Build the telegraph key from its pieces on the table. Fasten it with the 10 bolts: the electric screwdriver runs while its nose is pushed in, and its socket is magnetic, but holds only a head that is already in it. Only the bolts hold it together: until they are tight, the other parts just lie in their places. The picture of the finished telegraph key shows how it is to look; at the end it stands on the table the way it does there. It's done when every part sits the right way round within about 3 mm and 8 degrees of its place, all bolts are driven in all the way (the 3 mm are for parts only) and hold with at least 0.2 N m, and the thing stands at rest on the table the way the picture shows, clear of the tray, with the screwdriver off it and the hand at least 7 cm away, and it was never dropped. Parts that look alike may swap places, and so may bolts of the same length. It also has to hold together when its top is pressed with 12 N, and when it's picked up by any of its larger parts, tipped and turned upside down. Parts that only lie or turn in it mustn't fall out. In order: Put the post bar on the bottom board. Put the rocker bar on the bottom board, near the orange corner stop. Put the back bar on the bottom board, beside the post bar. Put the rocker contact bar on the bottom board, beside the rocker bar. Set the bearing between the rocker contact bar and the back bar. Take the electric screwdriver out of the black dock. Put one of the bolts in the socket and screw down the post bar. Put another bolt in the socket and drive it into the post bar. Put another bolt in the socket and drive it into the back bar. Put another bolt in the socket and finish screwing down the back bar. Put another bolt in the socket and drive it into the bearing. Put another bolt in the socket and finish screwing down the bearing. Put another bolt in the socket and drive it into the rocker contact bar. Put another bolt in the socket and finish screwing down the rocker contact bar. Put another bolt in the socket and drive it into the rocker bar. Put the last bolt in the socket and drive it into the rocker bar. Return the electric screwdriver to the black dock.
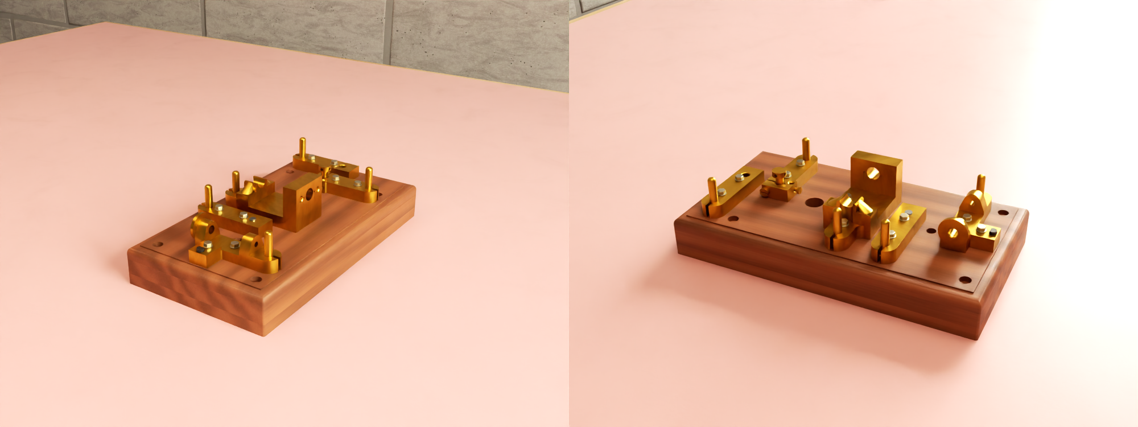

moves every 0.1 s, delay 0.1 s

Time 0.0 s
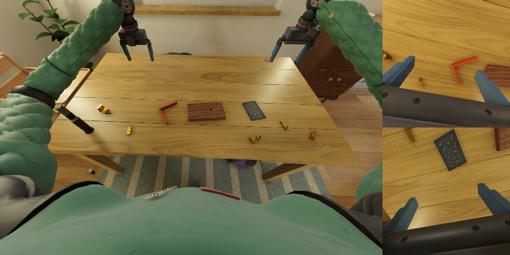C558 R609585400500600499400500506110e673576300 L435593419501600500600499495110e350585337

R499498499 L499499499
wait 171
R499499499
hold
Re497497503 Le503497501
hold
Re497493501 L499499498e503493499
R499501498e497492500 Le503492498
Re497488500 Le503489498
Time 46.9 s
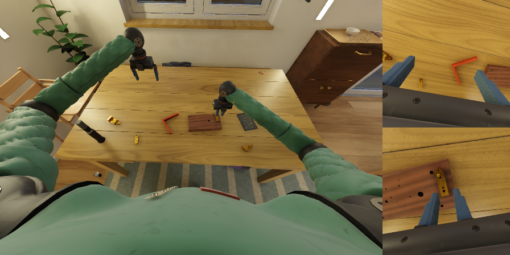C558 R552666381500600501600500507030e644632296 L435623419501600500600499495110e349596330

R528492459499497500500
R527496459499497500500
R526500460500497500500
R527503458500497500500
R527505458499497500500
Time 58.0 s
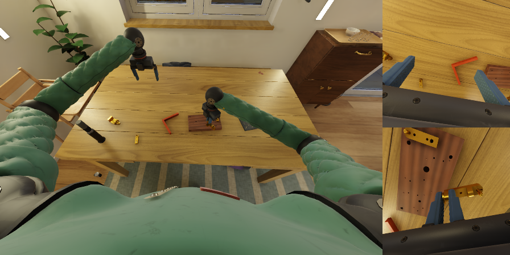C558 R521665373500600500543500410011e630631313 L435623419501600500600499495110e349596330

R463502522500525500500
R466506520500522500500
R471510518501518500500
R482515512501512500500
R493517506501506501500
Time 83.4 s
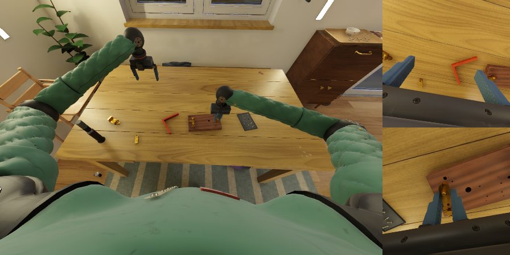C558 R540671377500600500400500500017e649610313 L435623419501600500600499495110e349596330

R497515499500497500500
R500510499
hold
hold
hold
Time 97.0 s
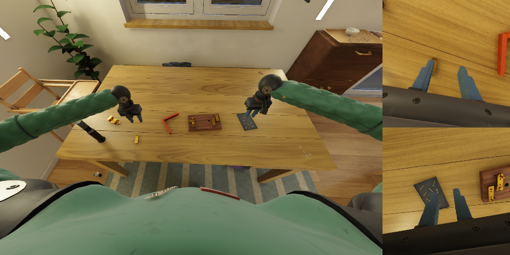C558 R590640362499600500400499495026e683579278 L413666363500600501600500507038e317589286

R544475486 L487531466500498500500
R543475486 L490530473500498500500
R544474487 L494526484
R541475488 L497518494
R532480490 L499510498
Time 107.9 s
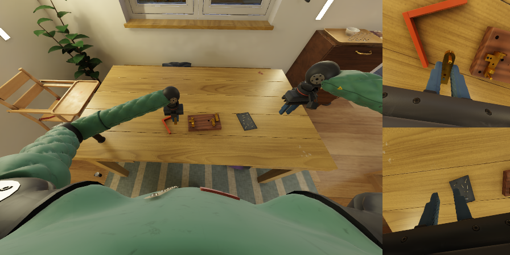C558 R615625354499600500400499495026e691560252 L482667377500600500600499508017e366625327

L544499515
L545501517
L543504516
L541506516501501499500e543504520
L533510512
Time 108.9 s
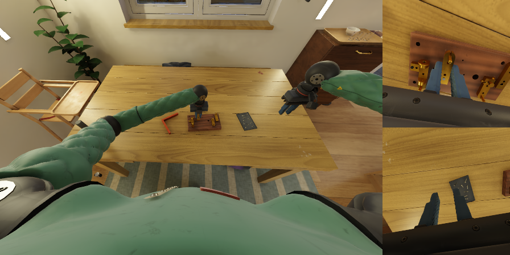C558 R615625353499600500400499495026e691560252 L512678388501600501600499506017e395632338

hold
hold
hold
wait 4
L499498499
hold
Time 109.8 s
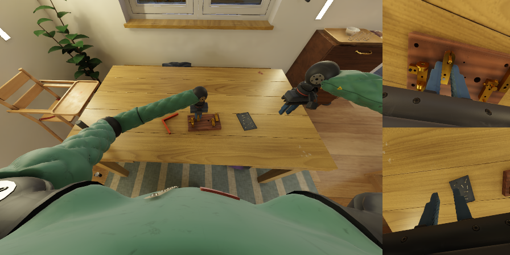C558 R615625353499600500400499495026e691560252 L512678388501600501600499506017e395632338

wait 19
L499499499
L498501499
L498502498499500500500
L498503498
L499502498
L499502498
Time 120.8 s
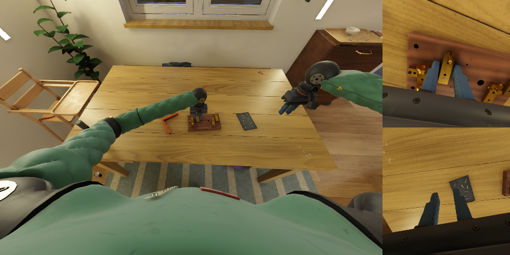C558 R615625353499600500400499495026e691560252 L511680387500600500600500506026e395633337

L498473499
L491471499
L472480500500502500500
L455492501500504500504
L447499501500505500500e460488488
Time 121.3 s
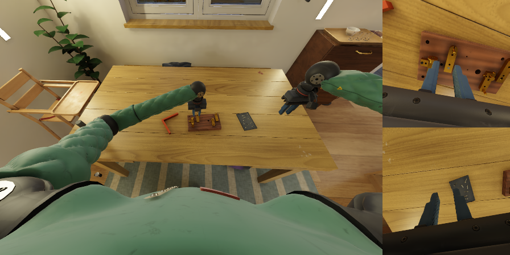C558 R615625353499600500400499495026e691560252 L500669388500600500600500503026e385628337

L445501501500505500500
L447501501500505500497
L446501501500505500500
L448499501500505500500e464484484
L446499500499505500500
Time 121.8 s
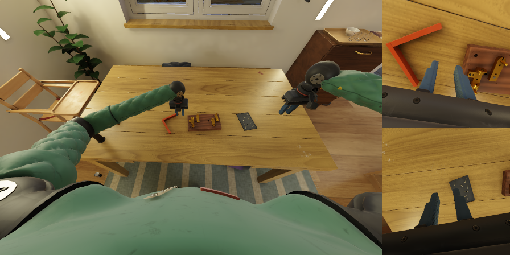C558 R615625353499600500400499495026e692559252 L475670389501600501600499495027e362621327

L447499500500504500500
L446500500500504500500
L447499500500505500500
L447500501500505500505e470480481
L445501501500505500500
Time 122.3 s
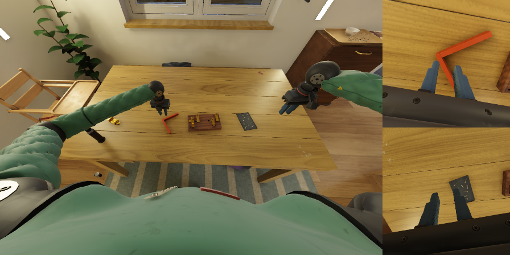C558 R616625354499600500400499495026e692560252 L447670390501600500599499486027e342611315

L445500500500505500500
L447499500500505500500
L447499501500505500500
L445500501500505500500
L444501501500504500500
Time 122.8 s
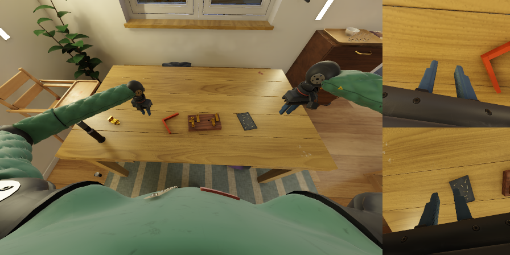C558 R616625354499600500400499495026e692559252 L418671391501600500597499476032e327599301

L447501501500504500503e483480483
L446502501500505501500
L447501500500505500500
L449501499500505500496
L448499500500505500500
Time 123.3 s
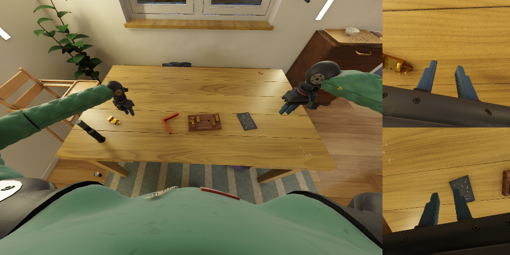C558 R616625354499600500400499495026e692560252 L387672393501600500594499467035e318588290

L447499500500505500497
L446499500501505500500
L448501500501504500500
L453505500500504500500
L465510500500503501500
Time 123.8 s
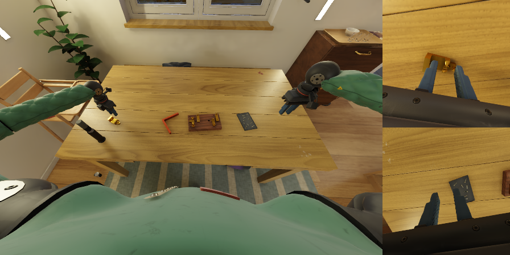C558 R616625354499600500400499495026e692560252 L362673393501600500592499460032e313580282

L480513500
L494512499500501500500
L500506499
hold
hold
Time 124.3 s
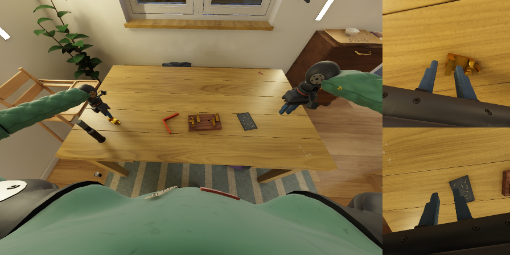C558 R616625354499600500400499495026e693560252 L354679394501600500590499457032e313581281

hold
hold
hold
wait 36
L501501498500500500493
L503505495e502502504
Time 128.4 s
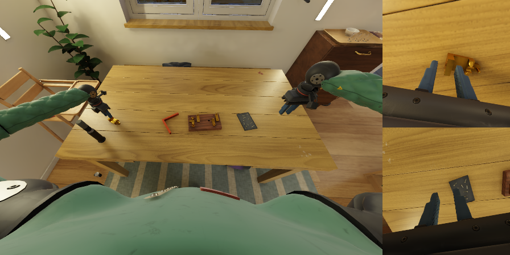C558 R616625354499600500400499495026e692560252 L354679394501600500590499457032e313581281

L504509493
L502512495
L501513497
L501510499
L501505499
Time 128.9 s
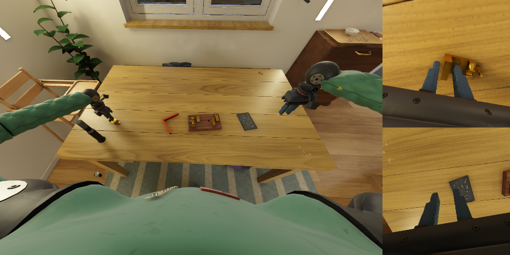C558 R616625354499600500400499495026e692560252 L355685392501600500590499457025e313583282

L500502499
L500499499
hold
L500498499500500501475
hold
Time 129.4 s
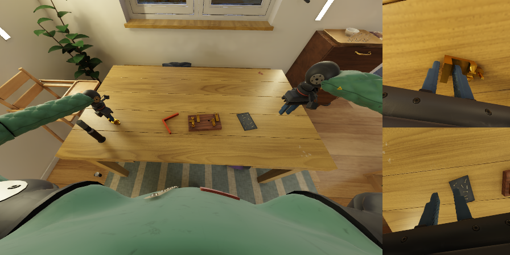C558 R616625354499600500400499495026e692560252 L355686392500600500590500457025e314583282

hold
hold
hold
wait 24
L501494499
L501487500501499500500
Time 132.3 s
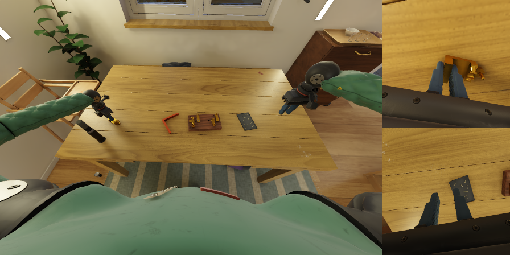C558 R616625354499600500400499495026e693560252 L356685392500600500590500457011e314583282

L507480500501497500500
L516475498500495499500
L529479497500490499500
L541484497500485500500
L549488496500483500500
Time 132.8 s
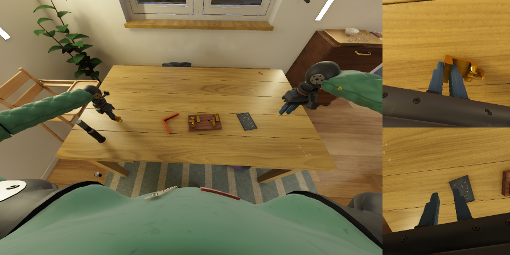C558 R616625354499600500400499495026e693560252 L367677391500600501596500471011e314583283

L550487496500483500500
L549488496500483499500e511515518
L549488496500483499500
L551489495500482500500
L552490495500482500500
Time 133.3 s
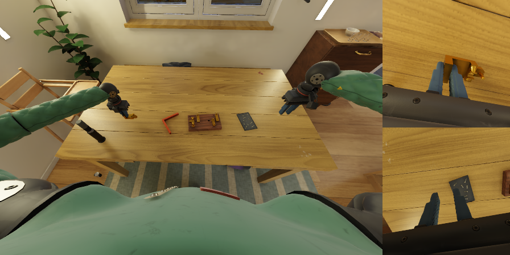C558 R616625354499600500400499495026e692560252 L394671389500600501600500504011e319590290

L550491495500483499500
L549491495500483499500
L549491495500482499500e521521524
L550492496500482500500
L551494497500482500500
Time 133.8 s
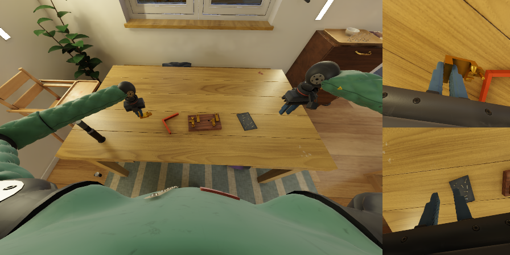C558 R616625354499600500400499495026e692560252 L423668386500600500592500540011e328601301

L552495496500482499500
L549494495501483499500
L548494494501483499500e530524524
L548494495500482499500
L547495496500483500500
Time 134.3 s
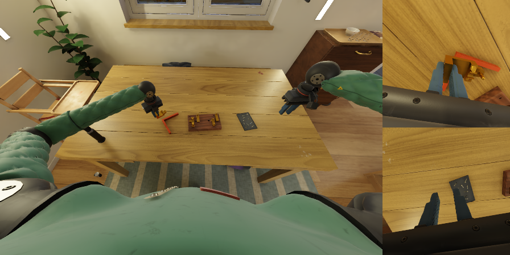C558 R616624354499600500400499495026e692559252 L447666384500600500576500565011e343614312

L547495496500483500500
L548495496501483499500
L548495496501483499500e541522521
L547496495500482500500
L548497495500482500500
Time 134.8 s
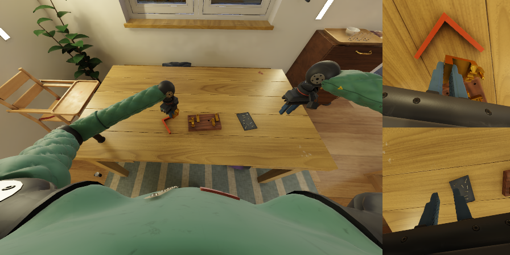C558 R615625354499600500400499495026e692559252 L476664382500600500548500588011e363627322

L548499495501482500500
L549499496501482499500e548520515
L548500496501483499500
L549501495501483500500
L549501493500482500500e552518510
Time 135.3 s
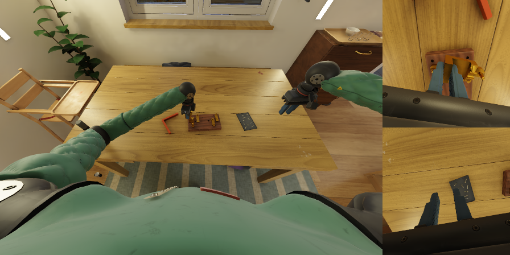C558 R615625353499600500400499495026e691560252 L502666379499600500516500599011e388639328

L547501494500483499500
L543503496501485499500
L533509497501488500500
L520516499501493500500e524508501
L507518500500497500500
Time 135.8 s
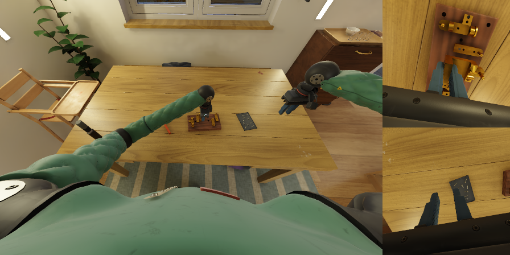C558 R615625353499600500400499495026e691559252 L519672378499600500494500600011e407646329

L502515500
L500508500
hold
L499499499501500500500
hold
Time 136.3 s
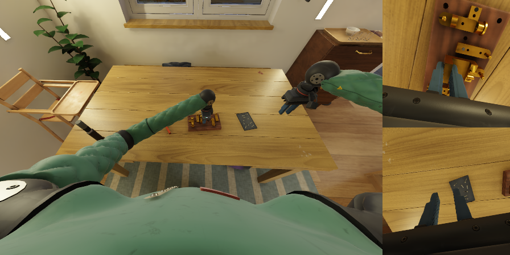C558 R615625353499600500400499495026e691560252 L520676378499600500494500600011e408648327

hold
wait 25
L499499499
L499500499
L499501498
L499501498500500499500
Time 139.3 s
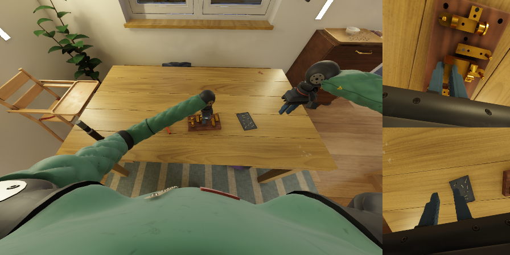C558 R615625353499600500400499495026e691560252 L520677378499600500494500600011e408648327

L499500499
L499500499
hold
L499498499
L499497499
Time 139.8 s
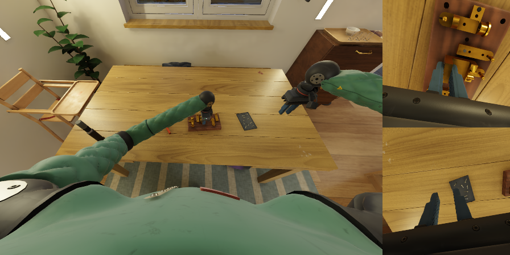C558 R615625353499600500400499495026e691560252 L520678378500600500494500600011e407648326

hold
hold
hold
hold
hold
L499498499
L499499499
L499500499
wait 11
L499499498500499500515
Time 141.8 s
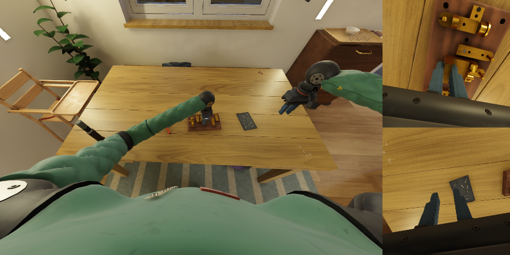C558 R615625354499600500400499495026e691560252 L520678378500600501494499600011e407648326

L499499498500499500508
L499499499
hold
hold
hold
hold
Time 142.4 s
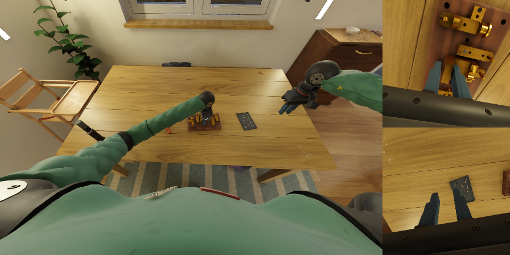C558 R615625354499600500400499495026e691560252 L520678378500600500493500600019e407649326

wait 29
L499495499
L499489499
L500480499
L500472499
L489471497500503500503
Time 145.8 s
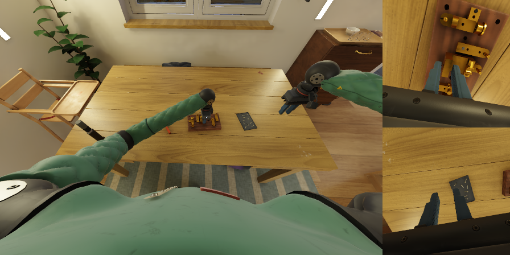C558 R615625354499600500400499495026e691560252 L520671378500600501493499600019e408647328

L469477494499509500500e474488504
L454484492499512500506
L450486492500513500500
L450486492500514500500e454483494
L450486492500515500500e452477496
